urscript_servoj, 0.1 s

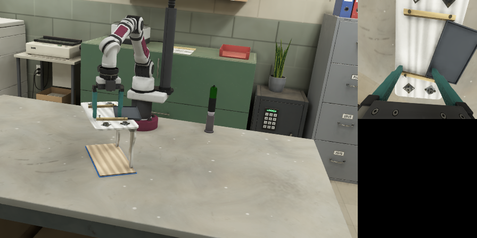R joints 0 38 70 -25 85 -59, 484 2 207, 0 0 -100, -57 82 0, 80. Camera 1778 473 669, -94 -15 -32, -19 98 9
servoj([-0.0034, 0.6648, 1.2197, -0.4305, 1.4903, -1.0325])
rq_move(1)

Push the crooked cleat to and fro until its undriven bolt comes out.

servoj([0.0036, 0.6770, 1.1983, -0.4351, 1.5020, -1.0435])
